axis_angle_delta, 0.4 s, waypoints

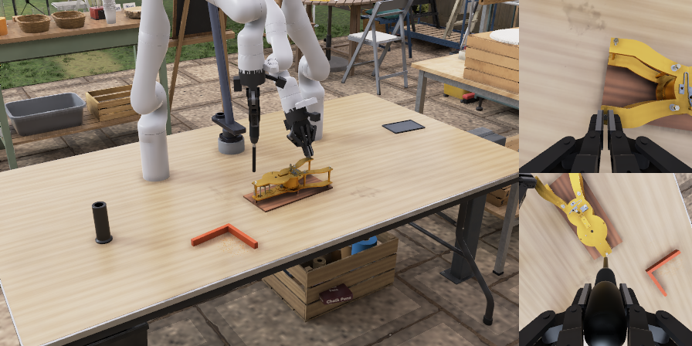R 414 -143 293, 1 4 -100, 87 -50 -1, 34. L 339 109 99, 45 9 -89, 20 -98 1, 4. Camera 1775 -952 876, -77 47 -44, 52 85 -1

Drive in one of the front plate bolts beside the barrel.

right position: 0.0 0.0 0.1; rotation: -0.40 0.90 0.15 0.1; gripper: 2.4
left position: -0.1 0.0 0.0; rotation: -0.21 0.98 -0.04 0.9; gripper: 0.0
